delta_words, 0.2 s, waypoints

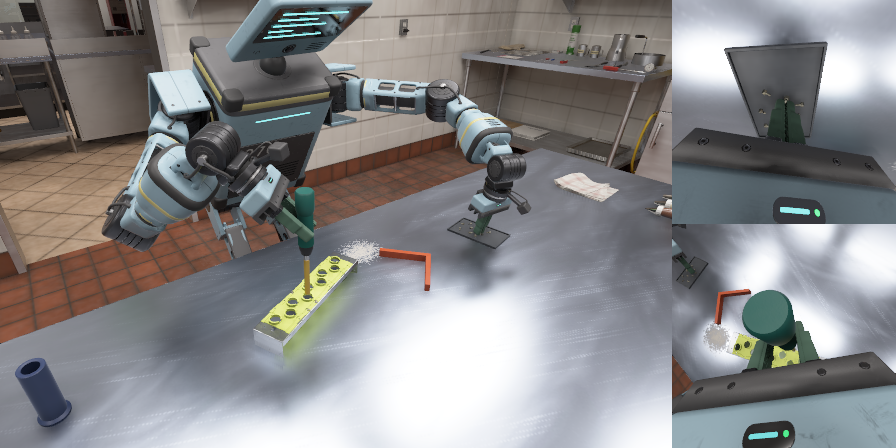R -52 364 623, 71 71 -4, -6 0 -100, 29. L 411 585 995, -10 98 18, -87 0 -49, 2. Base. Camera 601, 0 49 87, 100 0 0

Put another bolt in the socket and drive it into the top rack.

R left 1 up 1 away 1 cw 1 close 29 L up 2 away 1 close 1
